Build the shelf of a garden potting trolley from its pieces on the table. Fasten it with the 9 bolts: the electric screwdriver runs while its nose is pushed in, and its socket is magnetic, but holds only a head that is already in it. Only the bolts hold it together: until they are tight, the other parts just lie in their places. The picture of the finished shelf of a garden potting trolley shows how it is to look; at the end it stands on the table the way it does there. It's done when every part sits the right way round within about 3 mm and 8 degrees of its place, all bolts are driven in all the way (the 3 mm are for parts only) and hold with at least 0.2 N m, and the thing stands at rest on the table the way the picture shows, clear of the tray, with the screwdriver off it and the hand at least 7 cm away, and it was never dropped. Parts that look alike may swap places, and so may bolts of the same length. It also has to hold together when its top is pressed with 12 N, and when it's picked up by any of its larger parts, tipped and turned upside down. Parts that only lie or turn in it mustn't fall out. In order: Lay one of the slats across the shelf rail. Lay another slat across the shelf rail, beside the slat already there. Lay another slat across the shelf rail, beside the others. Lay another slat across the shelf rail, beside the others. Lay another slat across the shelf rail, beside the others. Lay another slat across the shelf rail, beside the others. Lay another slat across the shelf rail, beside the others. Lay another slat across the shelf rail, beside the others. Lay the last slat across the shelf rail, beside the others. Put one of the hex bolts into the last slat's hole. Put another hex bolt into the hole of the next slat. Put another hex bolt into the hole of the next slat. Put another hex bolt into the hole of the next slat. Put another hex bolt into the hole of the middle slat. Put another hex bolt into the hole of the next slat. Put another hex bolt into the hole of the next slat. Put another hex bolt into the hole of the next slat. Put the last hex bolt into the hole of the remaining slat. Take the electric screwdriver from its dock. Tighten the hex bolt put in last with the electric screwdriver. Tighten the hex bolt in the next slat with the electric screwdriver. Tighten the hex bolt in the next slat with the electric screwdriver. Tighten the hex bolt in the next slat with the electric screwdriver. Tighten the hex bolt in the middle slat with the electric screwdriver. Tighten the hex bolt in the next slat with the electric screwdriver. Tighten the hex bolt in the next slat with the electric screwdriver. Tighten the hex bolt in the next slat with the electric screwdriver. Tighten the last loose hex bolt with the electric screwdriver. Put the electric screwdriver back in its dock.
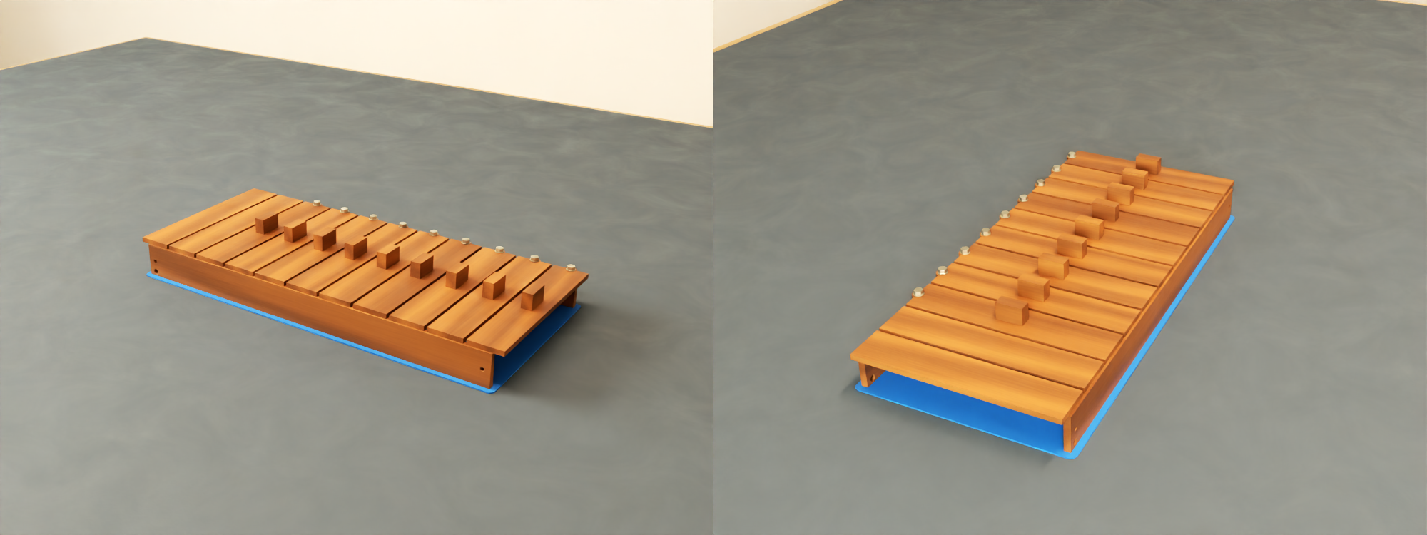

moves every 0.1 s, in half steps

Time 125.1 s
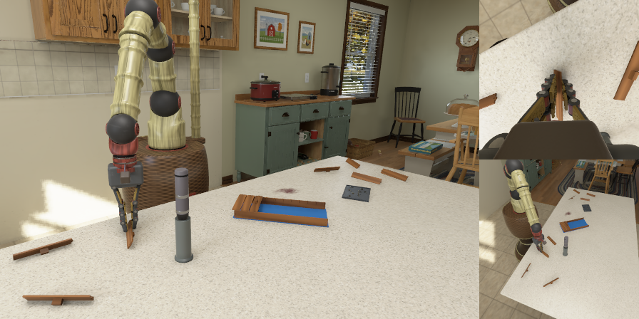C516 R425615474500600499594501535011e426463540

hold
hold
hold
hold
R501498502500500500514
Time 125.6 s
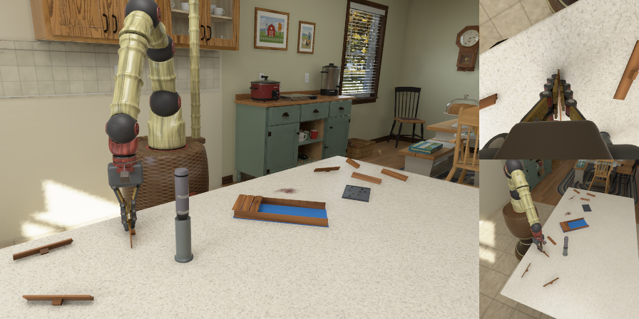C516 R425614474500600500594500534002e426463540

R501498502500500500503
R501498502500500500505
R496498502
R493498499500500500509
R490498499
R488496499500500500506
